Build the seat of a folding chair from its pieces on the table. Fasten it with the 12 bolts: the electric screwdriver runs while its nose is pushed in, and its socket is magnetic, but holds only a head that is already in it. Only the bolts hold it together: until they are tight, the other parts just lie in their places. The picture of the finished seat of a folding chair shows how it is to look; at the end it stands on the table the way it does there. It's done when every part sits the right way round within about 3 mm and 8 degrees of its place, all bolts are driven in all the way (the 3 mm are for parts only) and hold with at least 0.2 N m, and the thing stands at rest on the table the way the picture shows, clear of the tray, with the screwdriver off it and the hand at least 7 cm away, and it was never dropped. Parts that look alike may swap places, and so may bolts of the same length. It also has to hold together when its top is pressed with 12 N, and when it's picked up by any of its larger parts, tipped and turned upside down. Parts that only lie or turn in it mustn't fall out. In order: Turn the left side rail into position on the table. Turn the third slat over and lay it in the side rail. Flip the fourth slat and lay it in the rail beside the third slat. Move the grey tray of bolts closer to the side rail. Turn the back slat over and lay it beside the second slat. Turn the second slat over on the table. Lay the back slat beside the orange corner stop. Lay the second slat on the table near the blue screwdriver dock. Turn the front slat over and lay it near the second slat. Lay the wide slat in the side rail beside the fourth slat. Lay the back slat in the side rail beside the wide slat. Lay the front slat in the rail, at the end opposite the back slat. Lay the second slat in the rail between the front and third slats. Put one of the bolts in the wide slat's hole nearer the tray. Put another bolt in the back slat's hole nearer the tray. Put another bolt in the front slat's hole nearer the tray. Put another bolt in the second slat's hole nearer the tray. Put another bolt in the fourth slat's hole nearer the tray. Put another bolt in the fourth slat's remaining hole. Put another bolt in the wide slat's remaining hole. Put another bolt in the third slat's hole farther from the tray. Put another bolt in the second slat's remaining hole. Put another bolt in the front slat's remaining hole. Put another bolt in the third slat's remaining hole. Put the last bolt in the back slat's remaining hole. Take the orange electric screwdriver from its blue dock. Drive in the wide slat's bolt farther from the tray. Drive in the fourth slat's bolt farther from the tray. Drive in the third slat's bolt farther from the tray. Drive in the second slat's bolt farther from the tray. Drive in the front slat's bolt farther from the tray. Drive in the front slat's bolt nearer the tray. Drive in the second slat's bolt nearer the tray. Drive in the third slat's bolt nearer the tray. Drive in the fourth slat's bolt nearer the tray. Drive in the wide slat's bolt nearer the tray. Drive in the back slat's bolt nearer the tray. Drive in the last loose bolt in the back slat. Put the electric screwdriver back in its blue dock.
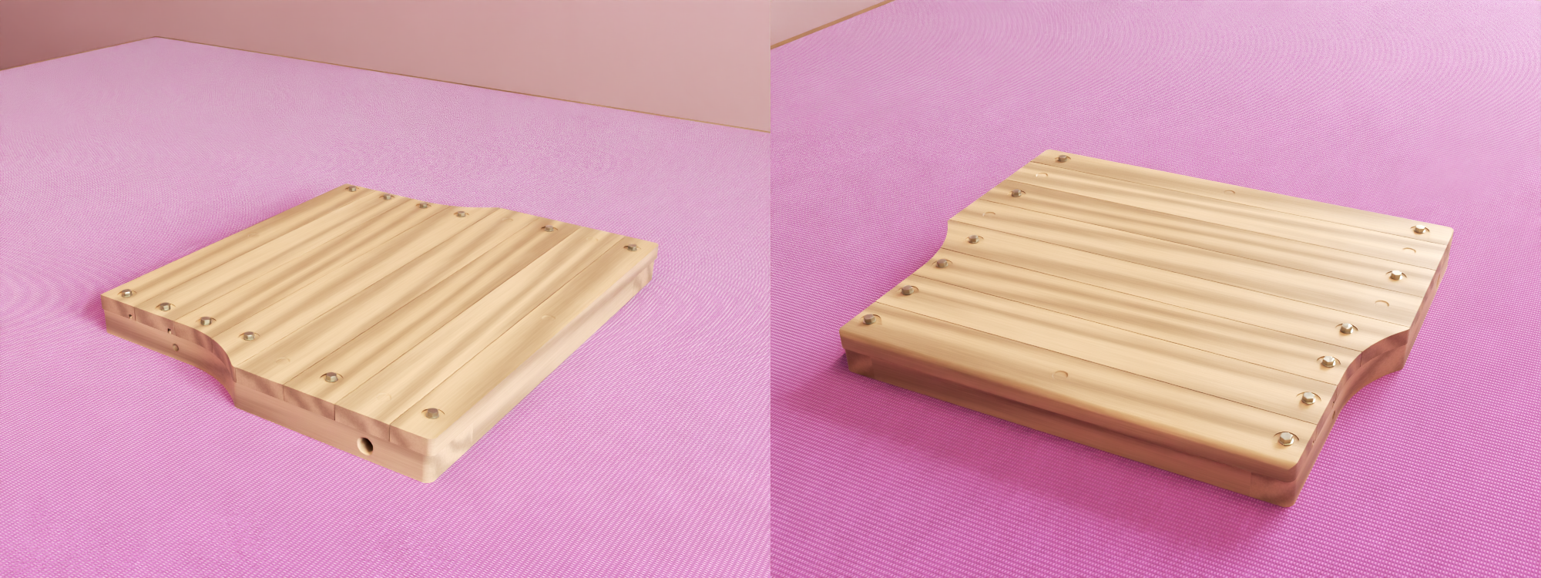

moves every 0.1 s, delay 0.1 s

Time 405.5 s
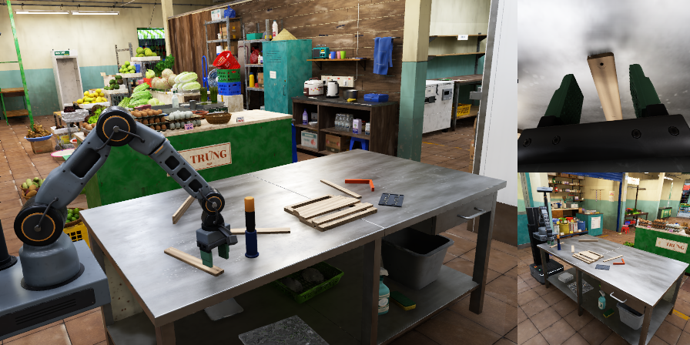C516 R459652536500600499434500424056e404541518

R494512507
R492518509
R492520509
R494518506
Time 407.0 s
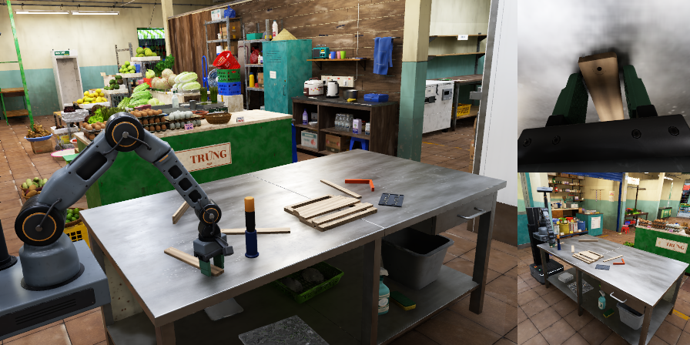C516 R456663540500600499435500424039e407546522

R500500500500500500465
hold
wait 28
R500492503500502500500
R499482506500504500500
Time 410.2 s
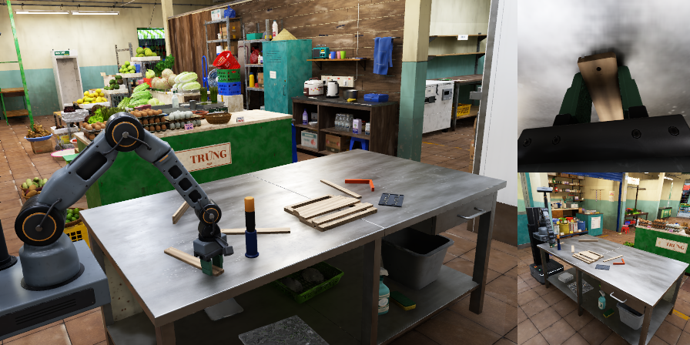C516 R456663540500600499435500424033e407546522

R497480517500512500500
R495486530500522500500
R494493540500528501500
R494497542501530501500
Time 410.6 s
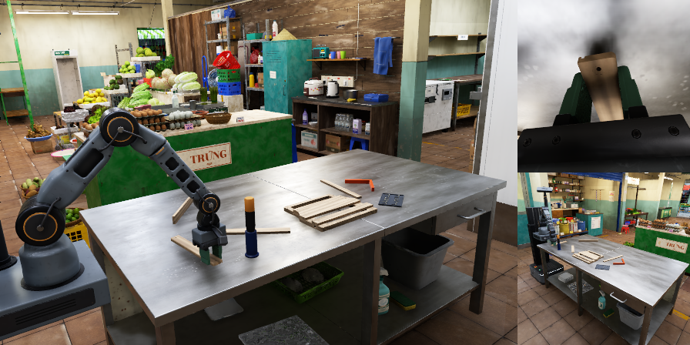C516 R454656548501600499421500438033e403543524

R494499541501531500500
R495500540500531500500
R494500540500530500500
R494501540501530500500
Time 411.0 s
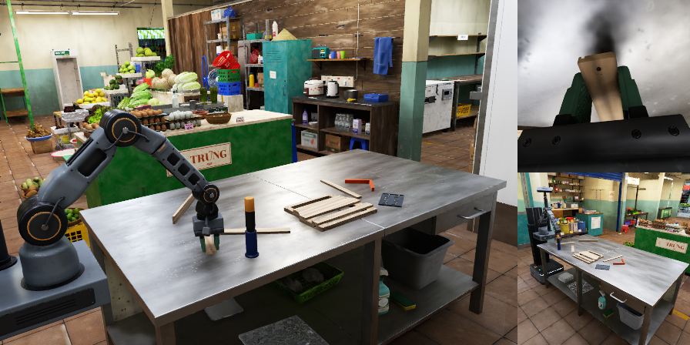C516 R451655565500600499402500480033e401545533

R494500541501530500500
R495500542500531500500
R495500542500531500500
R495500541501530500500
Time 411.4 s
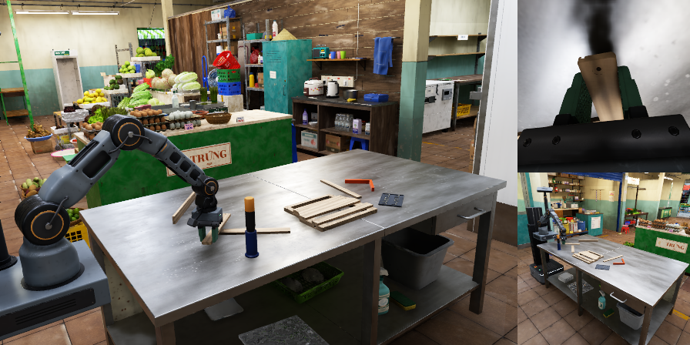C516 R449655583500600498403501525033e400550542

R494500540501530500500
R494501541501530500500
R494501543501530500500
R494500543500531500500
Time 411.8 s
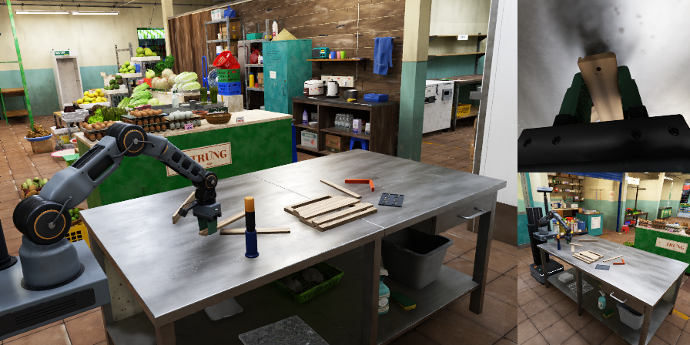C516 R446656601500600499424501565033e398558550

R495500542500531500500
R496500542501530499500
R495500542501530499500
R494500542501530500500
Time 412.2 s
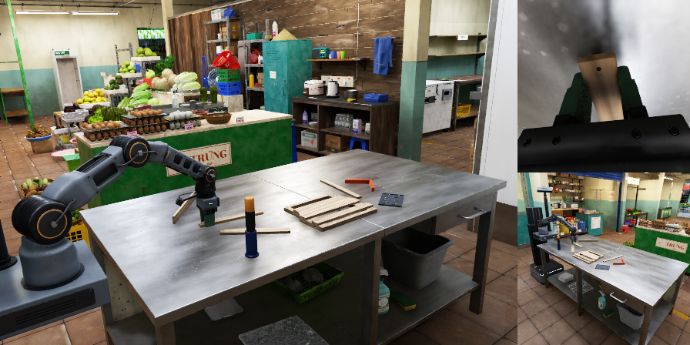C516 R443656619500600499461501592033e397569559

R495506535501525500500
R498513526500519500500
R500516514500511500500
R500516504
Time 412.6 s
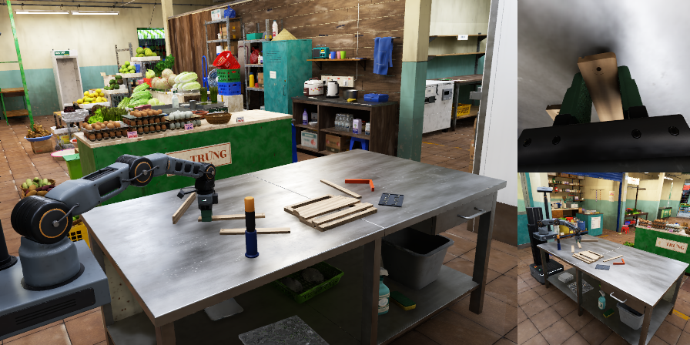C516 R441658634499600499498501600033e395588566

R501510500501501499500
hold
hold
hold
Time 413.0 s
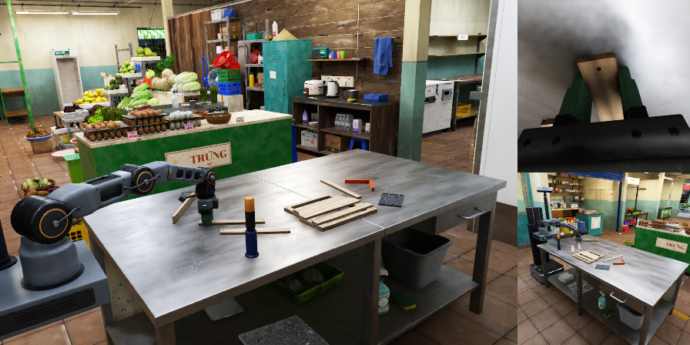C516 R441663635499600499502501600033e395593567

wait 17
R500500500500500500515
hold
hold
hold
hold
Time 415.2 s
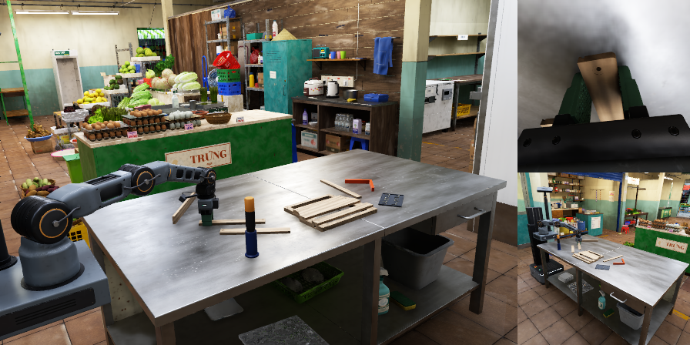C516 R441663635499600499502501600038e396593567

hold
R500499500500500500478
R497490500500498500500
R493479501500495500500
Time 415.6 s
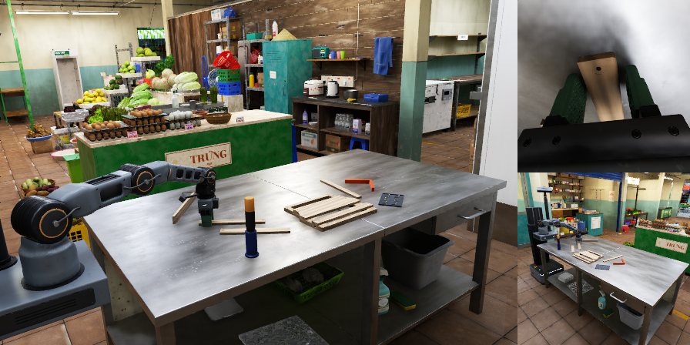C516 R441662635499600499502501600048e395593567

R482475503500485500500
R471479505500475500500
R464485507500470500500
R462491508500469500500
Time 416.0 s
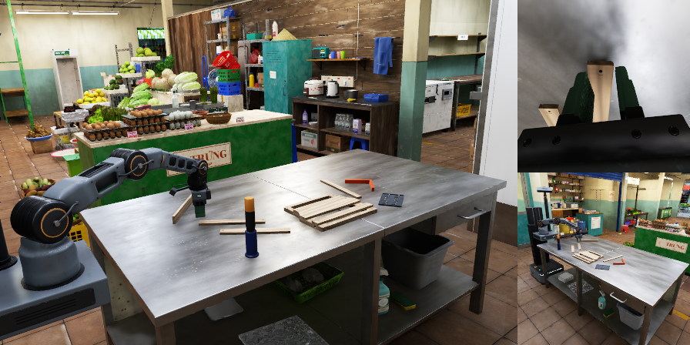C516 R431653637500600500475500597026e392580567

R463494508500469500500
R463494508500469500500
R463495508500469500500
R463497508500469500500
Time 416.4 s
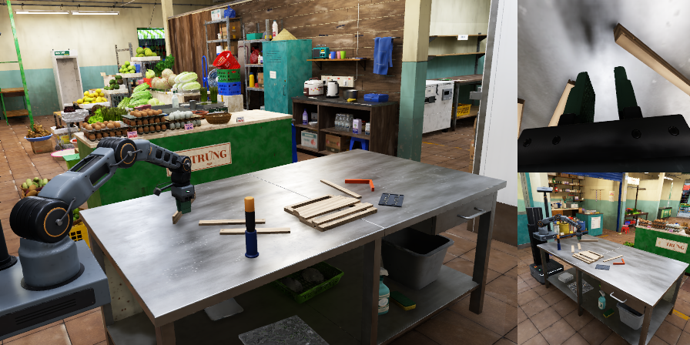C516 R415650640500600500433501575026e383570568

R464497508500468500500
R465495508500468500500
R467495507500471500500
R470496506500474500500
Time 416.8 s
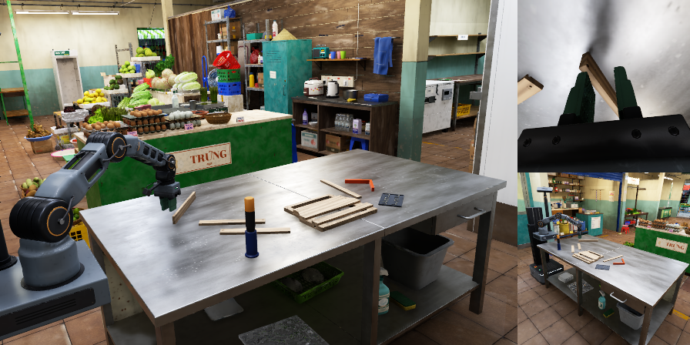C516 R399649643501600500407501536026e376566569

R478502504500482500500
R486507502500490500500
R494506501500496500500
hold
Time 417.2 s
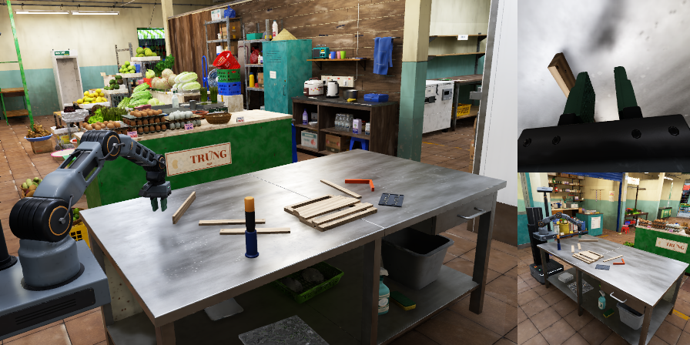C516 R391650644501600500401501513026e371564570

hold
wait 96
R502500500
R510501500
R520502500
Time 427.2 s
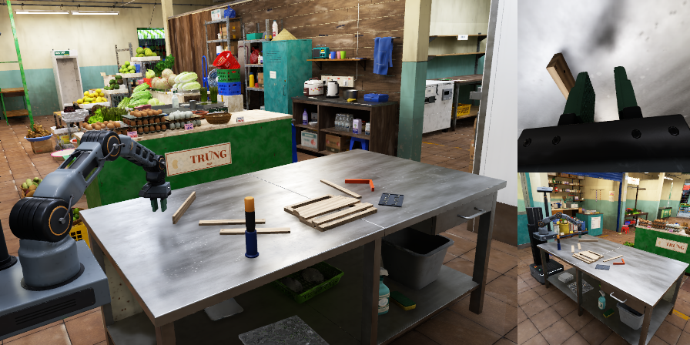C516 R392650645501600500401501513026e371565570

R530503501
R534504502
R526510501
R514515500
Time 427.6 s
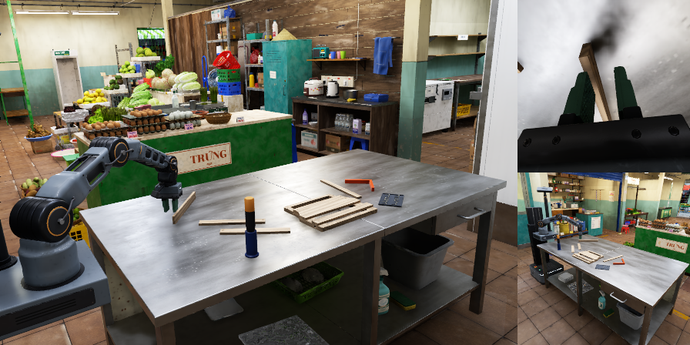C516 R404652645501600500401501513026e376570571

R505515500500500500500
R502511500
R500506500
hold
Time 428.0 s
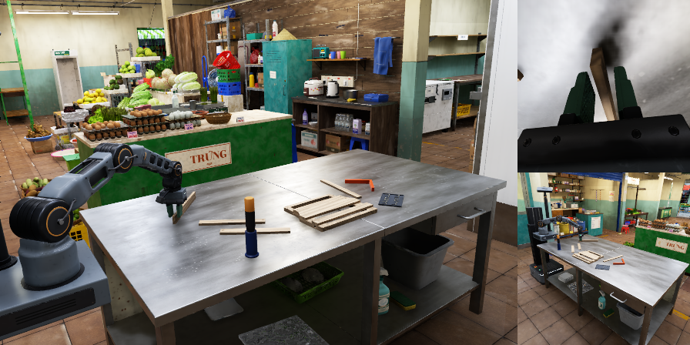C516 R406657645501600499401501513026e379575572

hold
hold
hold
R500499500500500500474
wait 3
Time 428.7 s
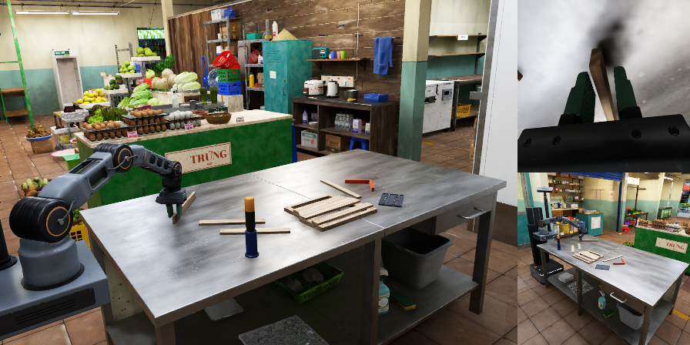C516 R406657645501600499401501513021e378576572

hold
hold
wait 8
R500500500499499497500
R499500500498499492500
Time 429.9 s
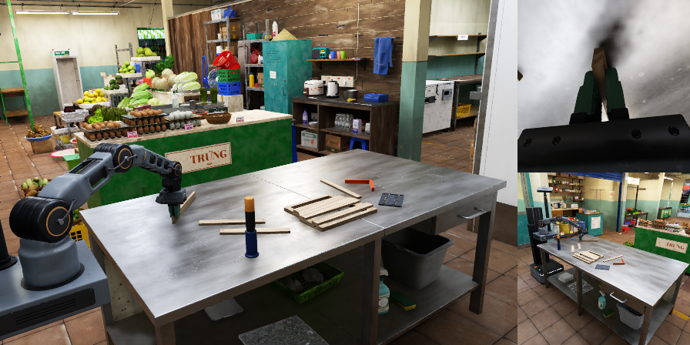C516 R406657645501600500401501513010e378575572

R498500500498500487500
R498499499497500484500
R497500500497500482500
R496500501497500481500
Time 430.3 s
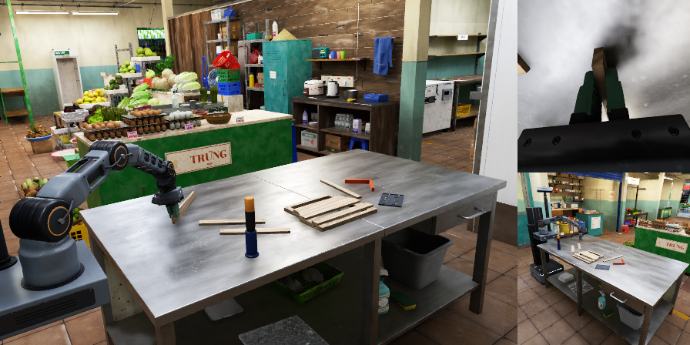C516 R406657645518598497403519513010e374574573

R497500501497500482500
R498500500498500485500
R498500500499499488500
R498500500499499492514
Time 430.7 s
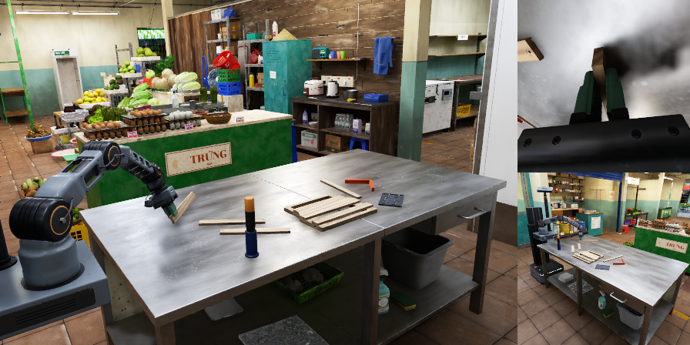C516 R405657646543590494411543512010e368574574

R498500500499500496511
hold
R500500500
hold
